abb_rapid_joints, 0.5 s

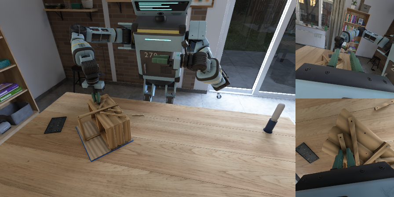R joints 124 47 -124 96 -80 68 40, 503 -300 946, 0 0 -100, -7 100 0, 12. L joints 64 30 -29 108 115 -57 -41, 463 40 1208, 0 -100 0, -100 0 0, 34. Torso joints 473. Base. Camera 1213 162 1468, -82 -18 -54, -21 98 0
T_ROB_R: MoveAbsJ [124.2,46.8,-124.1,96.3,-80.2,67.7,40.0], vmax, fine, tool0;
T_ROB_R: g_MoveTo 11.7;
T_ROB_L: MoveAbsJ [64.0,30.1,-28.8,107.7,114.9,-56.9,-41.0], vmax, fine, tool0;
T_ROB_L: g_MoveTo 33.7;
Set_torso [473.0];
Set_base [0.0,0.0,0.0];

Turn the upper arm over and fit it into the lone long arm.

T_ROB_R: MoveAbsJ [123.3,46.7,-124.2,96.0,-80.6,67.0,40.1], vmax, fine, tool0;
T_ROB_R: g_MoveTo 8.4;
T_ROB_L: MoveAbsJ [64.1,30.0,-28.8,107.6,114.9,-56.9,-41.0], vmax, fine, tool0;
